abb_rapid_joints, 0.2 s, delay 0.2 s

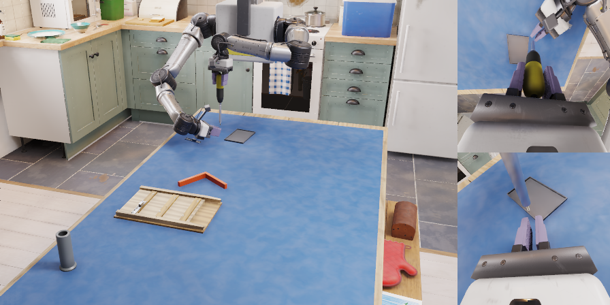R joints 51 19 -76 63 -54 85 -105, 453 -23 49, -66 66 -36, 71 71 -1, 10. L joints 85 18 -83 108 84 -96 78, 444 -8 279, 5 -2 -100, -20 -98 1, 32. Torso joints 502. Base. Camera 2425 655 877, -87 -27 -41, -30 95 0
T_ROB_R: MoveAbsJ [51.2,19.5,-75.9,63.3,-53.8,85.3,-105.0], vmax, fine, tool0;
T_ROB_R: g_MoveTo 10.0;
T_ROB_L: MoveAbsJ [85.0,17.8,-82.5,108.4,84.4,-96.1,78.4], vmax, fine, tool0;
T_ROB_L: g_MoveTo 31.8;
Set_torso [502.2];
Set_base [0.0,0.0,0.0];

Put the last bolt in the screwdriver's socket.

T_ROB_R: MoveAbsJ [55.2,23.8,-80.1,70.1,-60.0,79.9,-90.8], vmax, fine, tool0;
T_ROB_R: g_MoveTo 45.0;
T_ROB_L: MoveAbsJ [84.9,26.2,-81.0,112.3,85.4,-96.7,73.9], vmax, fine, tool0;
T_ROB_L: g_MoveTo 0.0;
